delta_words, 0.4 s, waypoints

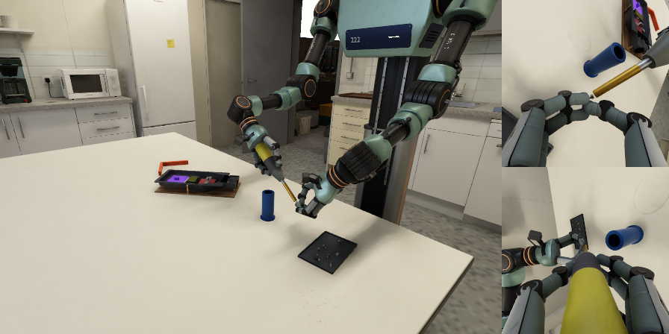R 72 294 794, 47 66 -59, -41 75 51, 28, tips 0 -22 145, 12 23 146, -12 22 146. L 141 389 715, -51 75 42, 5 -47 88, 0, tips 0 5 129, 12 -3 130, -12 -2 129. Base. Camera 1221, 0 35 94, 100 0 0

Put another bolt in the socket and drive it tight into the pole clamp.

R right 3 down 2 near 3 tipaway 0 close 15t500523490i500479492m500481494 L right 0 tipaway 0t500494496i500506497m500503498 B500500500
